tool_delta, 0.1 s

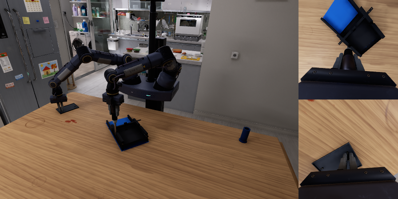R -666 707 1169, 0 100 0, -94 0 -35, 7. L -187 532 854, 0 100 -1, 93 0 -38, 32. Base. Camera 723, 1 46 89, 100 -3 0

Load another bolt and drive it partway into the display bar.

R500500500500500500493 L501500504500501500490 B500500500
